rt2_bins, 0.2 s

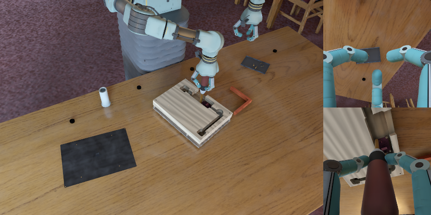R 577 -5 174, 2 0 -100, 55 84 1, 26, tips 0 -22 145, 22 10 145, -13 10 142. L 450 302 259, 0 0 -100, -59 -81 1, 34, tips 0 25 133, 22 -13 133, -22 -13 133. Base. Camera 1208 -554 1002, -56 30 -77, 45 89 1

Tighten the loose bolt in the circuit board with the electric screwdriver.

0 128 128 126 128 128 128 235 128 128 128 128 128 128 128 128 128 128 128 128 128 128 128 193 128 128 128 128 128 128 128 128 128 128 128 128
